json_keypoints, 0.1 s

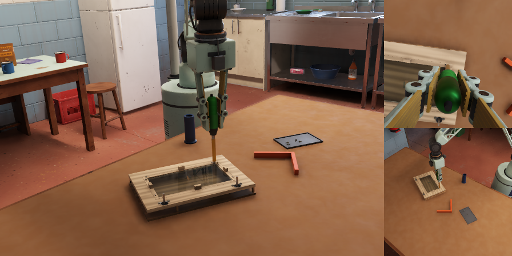R -157 -738 171, 0 3 -100, 100 6 0, 31. Base. Camera -535 -1809 574, 26 90 -35, 95 -30 -5
{"arm": {"points": [-157.3, -741.9, 291.3, -182.7, -739.3, 171.3, -131.5, -736.3, 171.5]}, "base": [0.0, 0.0, 0.000]}

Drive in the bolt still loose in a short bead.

{"arm": {"points": [-166.6, -746.7, 309.3, -182.5, -743.8, 188.7, -142.7, -741.4, 190.1]}}
